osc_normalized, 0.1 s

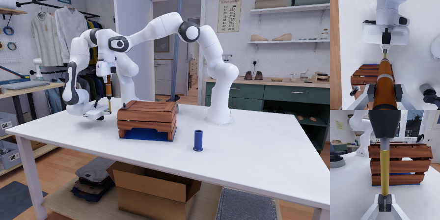R 421 -269 92, -18 98 -4, 98 18 0, 2. L 418 -256 299, 1 -4 -100, -97 -23 0, 31. Camera 1372 523 468, -88 -38 -29, -39 92 -1

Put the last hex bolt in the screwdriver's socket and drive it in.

[0.000, 0.000, 0.000, 0.000, 0.000, 0.000, 0.92, 0.000, -0.003, 0.010, 0.000, 0.000, 0.000, 1.00]
